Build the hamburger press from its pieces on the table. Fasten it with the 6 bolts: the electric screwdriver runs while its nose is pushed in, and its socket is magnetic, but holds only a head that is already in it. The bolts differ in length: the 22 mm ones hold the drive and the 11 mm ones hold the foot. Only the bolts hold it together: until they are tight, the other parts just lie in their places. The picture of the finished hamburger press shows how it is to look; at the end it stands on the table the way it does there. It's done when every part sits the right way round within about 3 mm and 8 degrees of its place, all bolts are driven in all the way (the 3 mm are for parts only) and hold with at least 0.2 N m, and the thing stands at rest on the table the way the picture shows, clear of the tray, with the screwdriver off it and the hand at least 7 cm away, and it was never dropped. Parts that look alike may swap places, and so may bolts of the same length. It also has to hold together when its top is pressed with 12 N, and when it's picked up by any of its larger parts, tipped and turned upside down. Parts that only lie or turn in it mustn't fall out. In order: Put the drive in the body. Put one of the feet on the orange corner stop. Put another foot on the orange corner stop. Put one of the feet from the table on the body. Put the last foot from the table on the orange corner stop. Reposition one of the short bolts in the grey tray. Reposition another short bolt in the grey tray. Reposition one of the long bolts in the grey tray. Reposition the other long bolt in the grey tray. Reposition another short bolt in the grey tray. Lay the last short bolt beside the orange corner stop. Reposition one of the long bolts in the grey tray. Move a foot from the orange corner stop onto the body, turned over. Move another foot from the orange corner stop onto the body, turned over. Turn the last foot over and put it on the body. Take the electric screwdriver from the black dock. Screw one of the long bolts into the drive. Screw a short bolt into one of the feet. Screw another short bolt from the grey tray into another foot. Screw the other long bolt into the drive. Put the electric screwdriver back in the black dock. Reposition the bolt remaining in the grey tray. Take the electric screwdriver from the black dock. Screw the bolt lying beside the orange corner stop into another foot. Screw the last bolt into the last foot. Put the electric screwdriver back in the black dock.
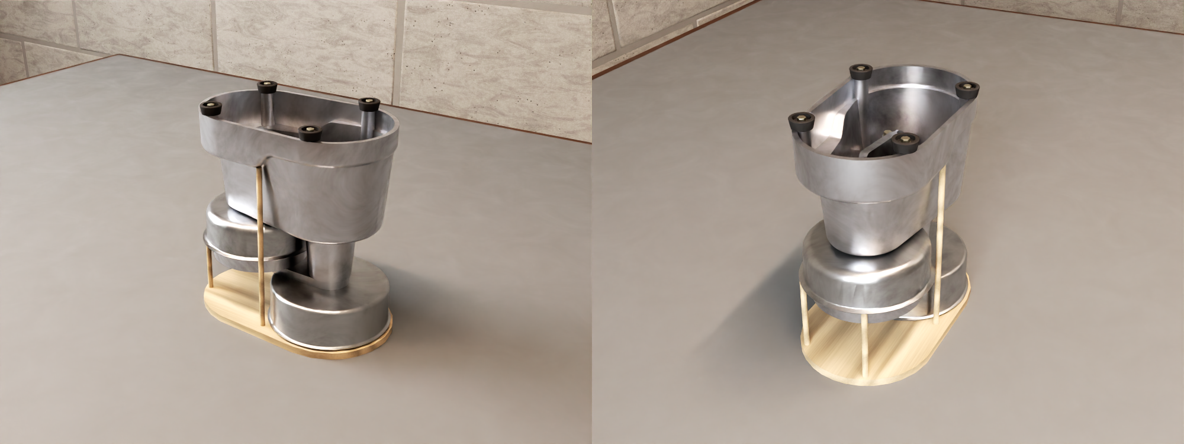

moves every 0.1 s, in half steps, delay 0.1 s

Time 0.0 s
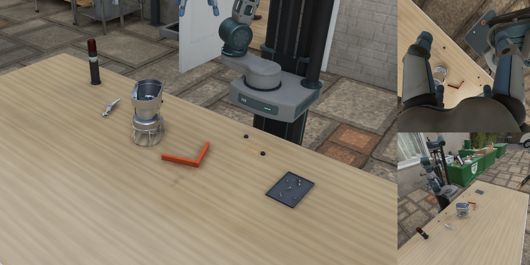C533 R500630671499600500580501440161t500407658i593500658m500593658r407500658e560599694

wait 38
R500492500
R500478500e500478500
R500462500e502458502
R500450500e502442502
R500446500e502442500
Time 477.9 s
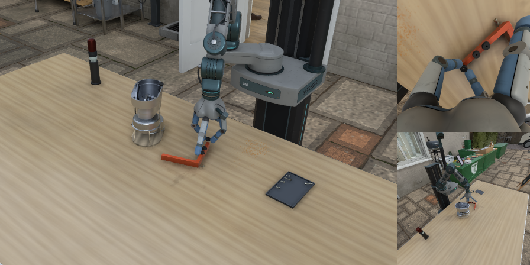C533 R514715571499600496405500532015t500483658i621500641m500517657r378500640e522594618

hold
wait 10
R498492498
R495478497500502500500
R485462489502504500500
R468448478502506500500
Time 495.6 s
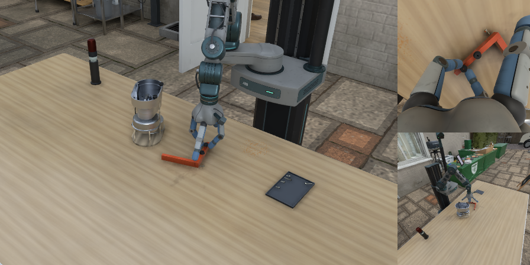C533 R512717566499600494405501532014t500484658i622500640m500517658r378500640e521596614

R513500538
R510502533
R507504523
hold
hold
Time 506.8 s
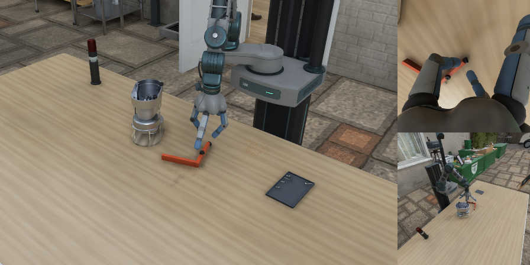C533 R513711573498600497595501467026t500478657i624500638m500522657r376500638e523592622

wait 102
Rt500493503m500507503
Rt500472507m500528507
Rt500451505m500553505
Rt500442498m500560498
Rt500456493m500547493
hold
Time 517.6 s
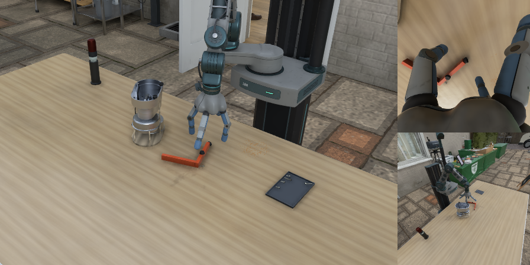C533 R513711573498600497595501467118t500430664i624500638m500567664r376500638e523592622

hold
hold
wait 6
Rt500503500m500496500
Rt500513500m500488500
Rm500488500
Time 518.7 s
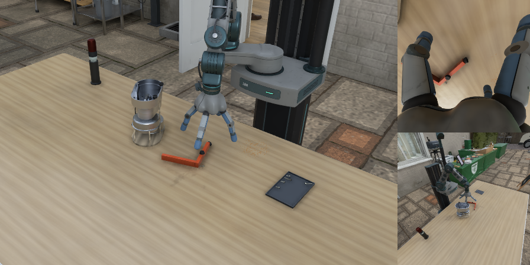C533 R513711573498600497595501467161t500407657i624500638m500593657r376500638e523592622

Rt500512500m500489500
Rt500512500m500489500
Rt500512500m500489500
Rt500512500m500489500
Rt500512500m500489500
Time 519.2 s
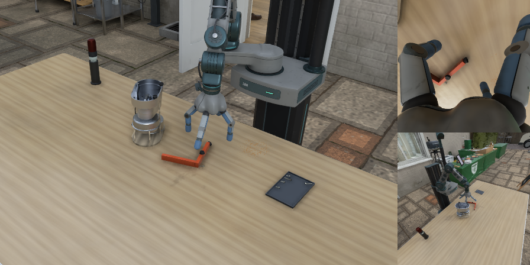C533 R513711573498600497595501467127t500429658i624500638m500574658r376500638e523592622

Rt500512500m500489500
Rt500512500m500489500
Rt500512500m500489500
Rt500512498m500488500
Rt500512488m500488500
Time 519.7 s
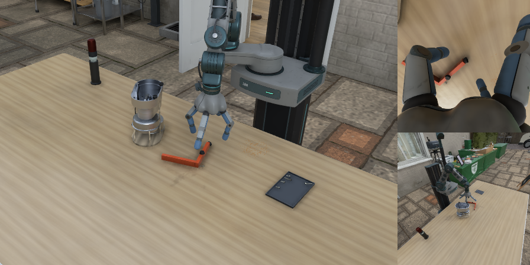C533 R513711573498600497595501467093t500447658i624500638m500559658r376500638e523592622

Rt500512480m500488494
Rt500512474m500487483
Rt500511481m500488476
Rt500510490m500488476
Rt500510497m500489484
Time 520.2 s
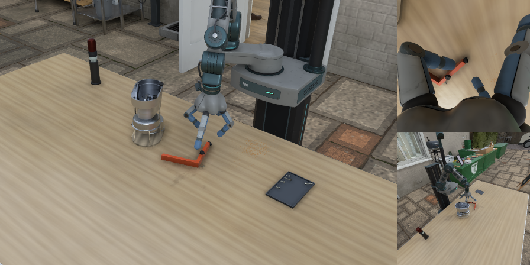C533 R513711573498600497595501467052t500468631i624500638m500539644r376500638e523592622

Rt500506499m500490491
Rt500505500m500491497
hold
Rt500501500m500497500
Rt500502499i499500501m500498498r501500501
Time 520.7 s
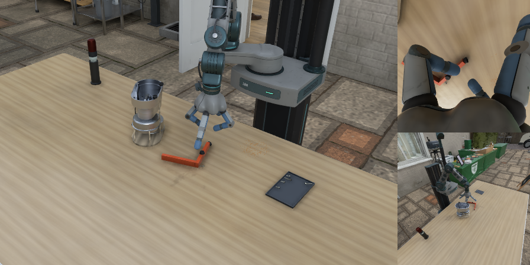C533 R513711573498600497595501467028t500478628i624500638m500524628r376500638e523592622

R502502500500506500500t500500499i499500500m500498500r500500499
R504504501500512500500i500500499r500500499
R505518503502528498500t500499501i501500499r499500499
R507534505503544497500t500500501
R505542503503554497500
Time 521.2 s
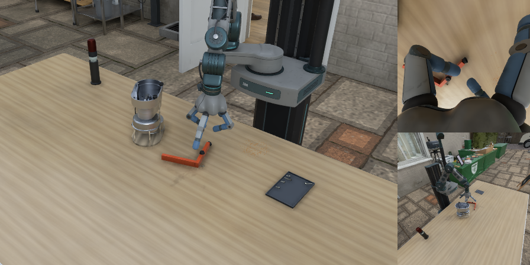C533 R514713574498600497591501458025t500478627i624500638m500522628r376500638e523592621

R504544501503554497500
R502538502502540498500
R500530500502522500500
R500516500500508500500
R500506500
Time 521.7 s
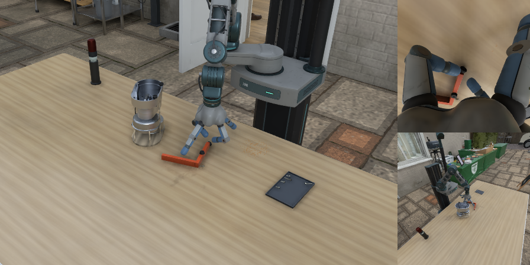C533 R515723574500600501568501426024t500479628i625500638m500522628r375500638e521598613

hold
hold
hold
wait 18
R500506500
R500512500
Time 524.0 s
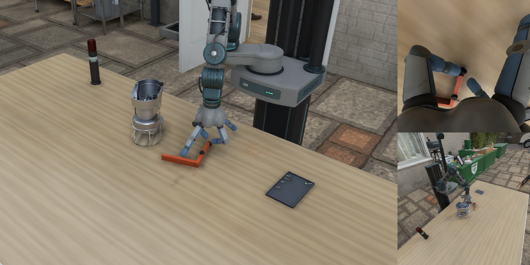C533 R515724574500600500567500426024t500479628i625500638m500522628r375500638e521598613

R500516500
R500518500
R500516502
R500512502
R500510502i499500501r501500501
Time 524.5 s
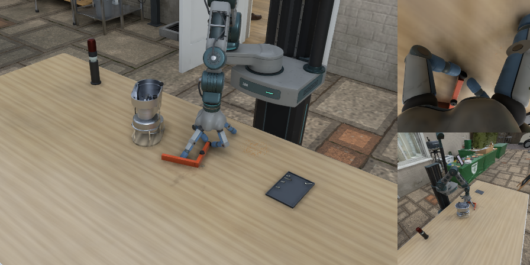C533 R515727574500600500567500426024t500479628i625500637m500522628r375500637e521600611

hold
Ri498500502r502500502
Ri497500503r503500503
hold
R500506502
Rr504500504
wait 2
Rr504500504
Ri496500503
Rt500503500i495500504m500497500
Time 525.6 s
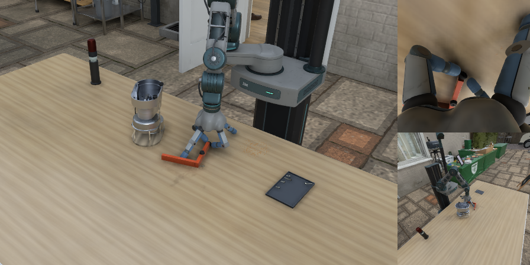C533 R515728574500600500567500426024t500479628i626500636m500522628r374500637e521601610

Rt500505500i497500503m500495500r502500502
Rt500505500i498500502m500495500
Rt500505500m500495500
Rt500505500m500495500
Rt500505500m500495500
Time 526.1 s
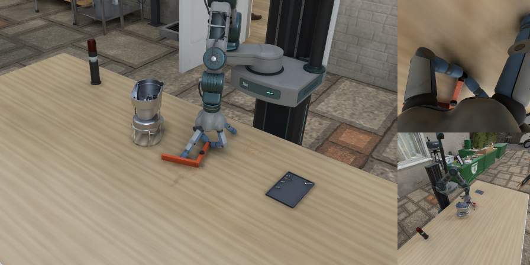C533 R515728574500600500567500426012t500485628i627500636m500516628r374500636e521601610

Rt500501499i497500503m500499499
Rt500500498i495500505m500499497r505500504
Ri494500506r506500506
Rt500502499m500497498
Ri493500507
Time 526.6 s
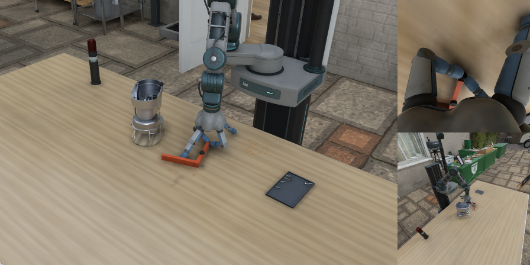C533 R515728574500600500567500426010t500486627i626500636m500515626r374500636e521601610

R500502502i493500507r507500506
R502496502r507500507
R502490500i493500507
R500482498t500501498r507500506
R500476498
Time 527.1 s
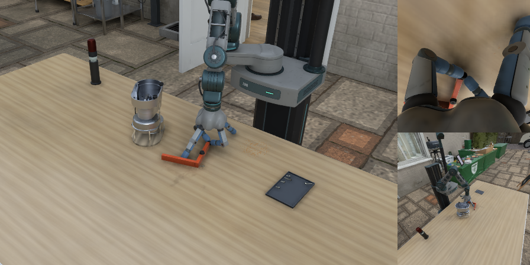C533 R515726574500600500567500426009t500486628i620500642m500514627r380500641e521600611

R498472500
R500480500i499500501r503500502
R500492500t500501499r504500503
R500498500
Rr504500503
hold
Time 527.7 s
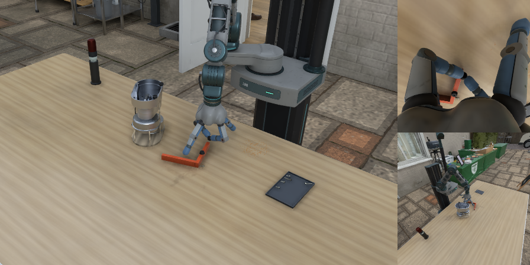C533 R515721574500600500567500426009t500486627i617500644m500514627r386500647e522597614

Rr501500501
hold
Rr499500499
Rr497500498
hold
Rr499500499
Rm500498498r498500499
hold
